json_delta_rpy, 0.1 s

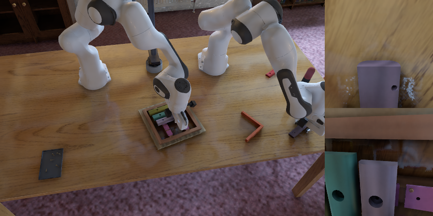R 424 40 44, -20 -5 -98, 95 25 -21, 37. L 571 668 16, 0 0 -100, 88 48 0, 50. Camera 1261 -161 1137, -63 11 -77, 16 99 0

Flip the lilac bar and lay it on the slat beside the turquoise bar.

{"right": {"position": {"x": 0.4, "y": 0.1, "z": 2.0}}, "left": {"grip": 0.34}}
